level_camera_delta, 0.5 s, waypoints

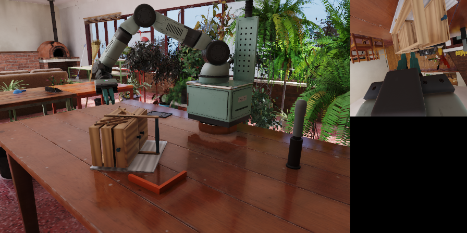R -280 218 1049, 34 52 -79, 92 -1 39, 12. Camera 1165, 0 27 96, 100 1 0

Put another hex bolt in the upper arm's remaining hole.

R535536687540501515500
